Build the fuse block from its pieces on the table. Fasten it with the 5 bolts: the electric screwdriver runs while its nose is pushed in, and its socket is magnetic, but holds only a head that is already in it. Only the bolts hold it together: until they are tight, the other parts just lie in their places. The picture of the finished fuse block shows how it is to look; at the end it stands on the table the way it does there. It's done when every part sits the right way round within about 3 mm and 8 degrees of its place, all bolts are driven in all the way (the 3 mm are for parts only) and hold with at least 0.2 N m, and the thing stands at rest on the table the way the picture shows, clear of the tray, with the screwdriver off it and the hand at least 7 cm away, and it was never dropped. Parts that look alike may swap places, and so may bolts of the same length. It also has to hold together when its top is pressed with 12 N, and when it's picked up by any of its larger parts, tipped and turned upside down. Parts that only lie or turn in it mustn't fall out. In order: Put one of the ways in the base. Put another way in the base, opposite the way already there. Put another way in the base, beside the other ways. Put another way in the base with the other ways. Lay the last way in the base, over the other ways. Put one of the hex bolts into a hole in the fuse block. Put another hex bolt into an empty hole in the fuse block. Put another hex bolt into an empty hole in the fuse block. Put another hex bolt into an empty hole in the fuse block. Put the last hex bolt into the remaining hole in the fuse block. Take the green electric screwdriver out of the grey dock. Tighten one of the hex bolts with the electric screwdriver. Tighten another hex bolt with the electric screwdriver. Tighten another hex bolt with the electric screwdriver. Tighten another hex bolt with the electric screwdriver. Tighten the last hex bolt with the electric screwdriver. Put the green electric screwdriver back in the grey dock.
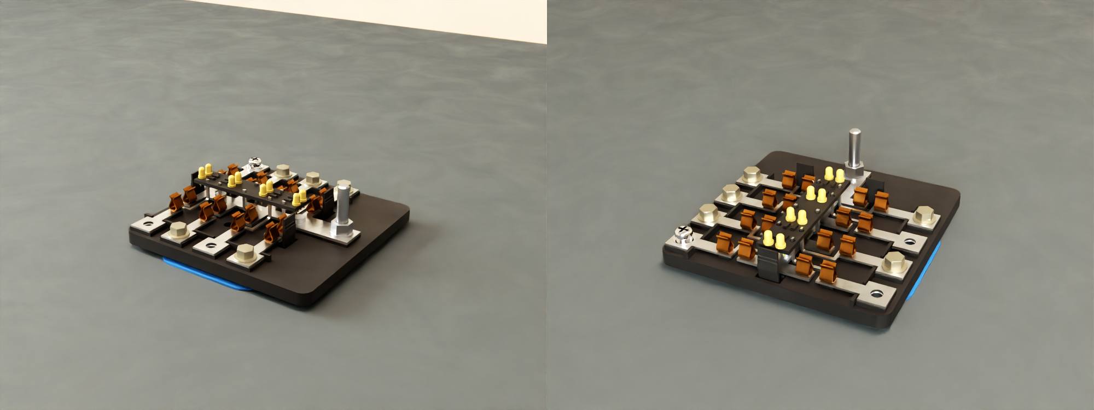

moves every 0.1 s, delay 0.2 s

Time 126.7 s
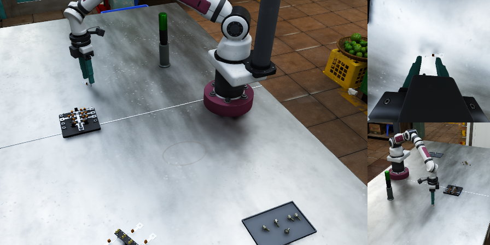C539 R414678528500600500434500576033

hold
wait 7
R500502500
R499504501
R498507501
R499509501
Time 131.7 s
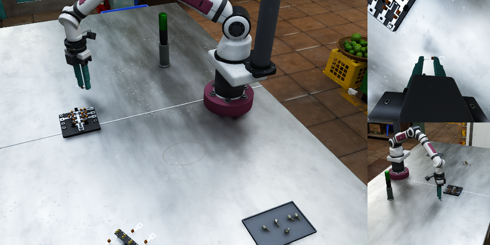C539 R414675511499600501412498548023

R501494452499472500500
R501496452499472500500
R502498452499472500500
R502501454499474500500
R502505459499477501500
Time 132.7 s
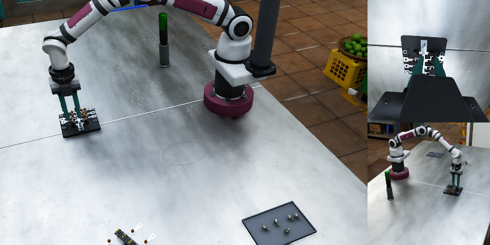C539 R414675468499600501406500466023

R500501500
hold
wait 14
R500501500
R499502499
R499504499
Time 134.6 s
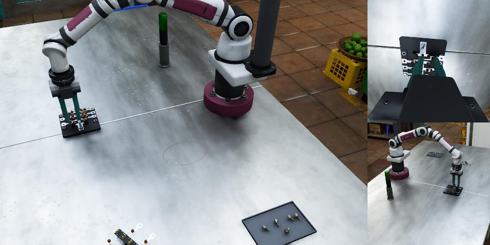C539 R414676468499600501406500465023

R500505499499500500500
R500504500
R500503500
hold
hold
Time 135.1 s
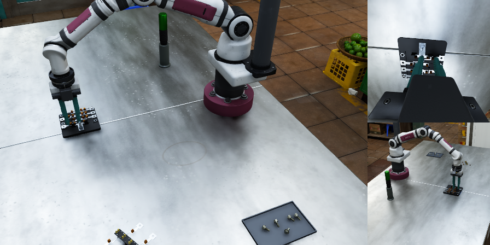C539 R414678468499600500406499465023

hold
hold
hold
hold
hold
hold
hold
hold
hold
hold
hold
hold
hold
hold
hold
hold
hold
hold
hold
hold
hold
R500501500
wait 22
R500500501
hold
R500500500
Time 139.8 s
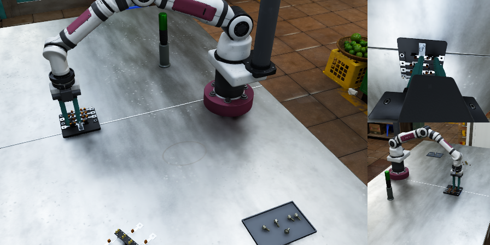C539 R414679468499600500406499465023

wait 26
R499500500
hold
R499500500500501500500
R500499500500502500500
hold
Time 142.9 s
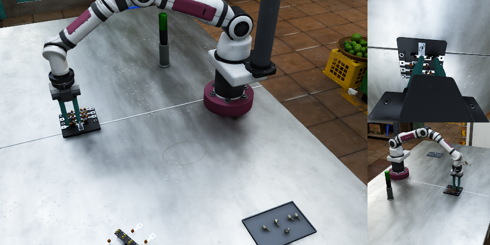C539 R414679468499600500406499465023

hold
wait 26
R500500500500499500500
hold
hold
hold
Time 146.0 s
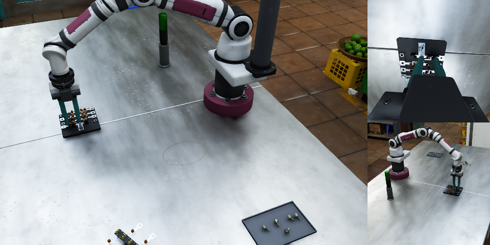C539 R414679468499600500406499466023

hold
hold
hold
hold
hold
hold
hold
hold
hold
hold
hold
hold
hold
hold
hold
hold
hold
hold
hold
hold
R501501500
R501501500500499500500
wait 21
R500500500500500500515
R500500500500500500507
hold
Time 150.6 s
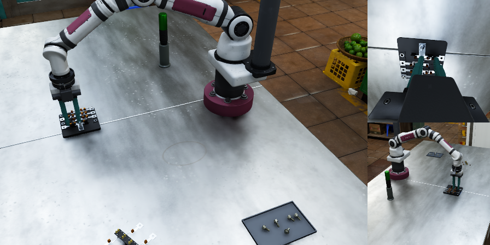C539 R414679468499600500406499465023

hold
hold
hold
R501500500500500500504
R501500500500500500504
R500500500500500500514
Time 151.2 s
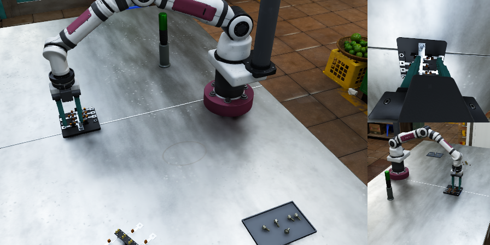C539 R414679468499600500406499465036

hold
R500500500500500500497
R503501501500500499494
hold
R501500501500500499494
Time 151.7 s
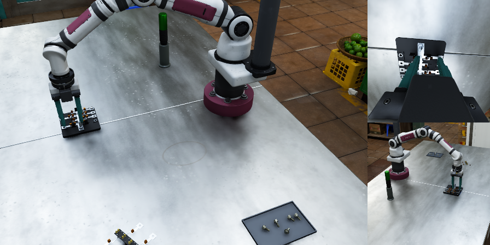C539 R413679467498600500406498465042

hold
R500500500500500500495
hold
hold
hold
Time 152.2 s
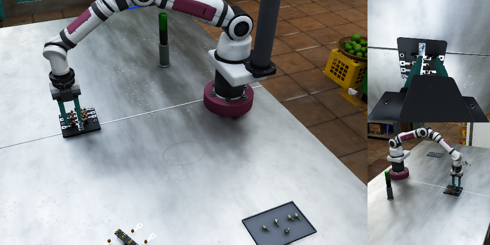C539 R414679468499600499406499465030

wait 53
R500498500
R500494500
R501488498
R503483495500502500494
R508481488500504499500
R514483480499507499500
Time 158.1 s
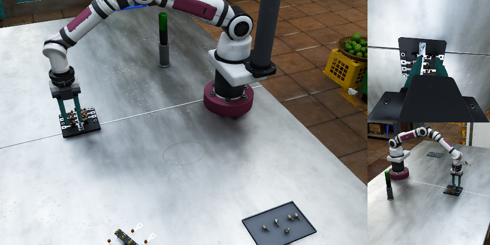C539 R414677467499600499406499465030

R520486470498510499494
R525489463498512499500
R527492459498513499495
R526495457497514499500
R525496456497514499500
